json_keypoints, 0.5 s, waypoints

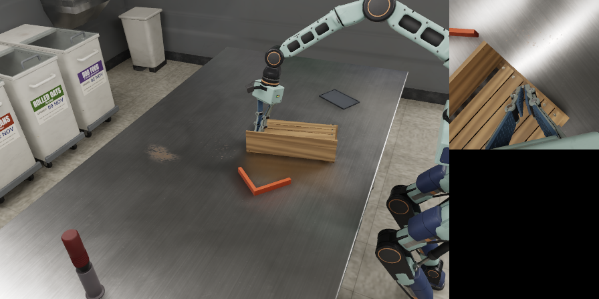R 687 115 43, 12 23 -97, 93 -36 4, 6. Base. Camera 192 1237 859, 41 -70 -59, -88 -46 -6
{"arm": {"points": [672.0, 87.7, 158.5, 674.9, 119.6, 42.2, 699.0, 110.2, 43.1]}, "base": [0.0, 0.0, 0.000]}

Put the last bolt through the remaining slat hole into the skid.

{"arm": {"points": [675.5, 88.3, 156.2, 677.4, 118.4, 39.6, 696.3, 111.0, 39.8]}, "base": [0.0, -0.1, 0.000]}
